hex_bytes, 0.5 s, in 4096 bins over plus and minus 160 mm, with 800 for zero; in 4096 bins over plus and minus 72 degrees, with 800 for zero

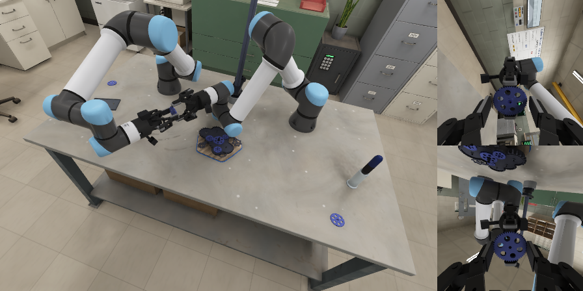R -154 567 655, 75 0 66, -65 17 74, 55. L -127 567 679, -75 0 -66, -12 -98 13, 63. Camera 796, 6 75 66, 100 -7 0

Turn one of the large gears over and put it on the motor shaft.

8007FF8008008008006ED8067FF80E80D7FF7FB558
